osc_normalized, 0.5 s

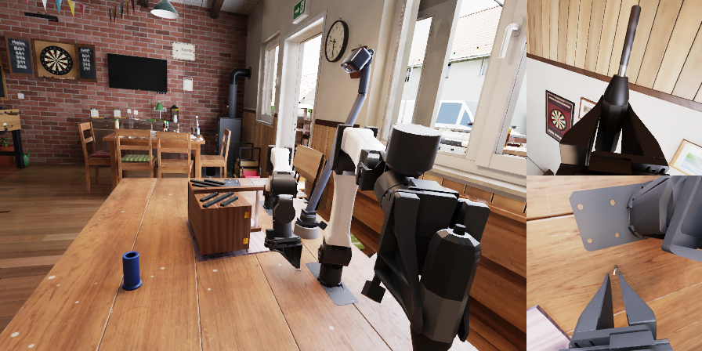R 138 230 22, -3 27 -96, -4 96 27, 16. L 253 767 306, 42 89 -17, -91 42 -1, 34. Camera 474 923 483, -28 -93 -24, -96 27 7

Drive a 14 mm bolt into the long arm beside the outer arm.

[-0.004, 0.031, 0.005, 0.033, 0.007, 0.010, 0.57, -0.054, 0.023, 0.005, 0.000, 0.000, 0.026, 0.39]
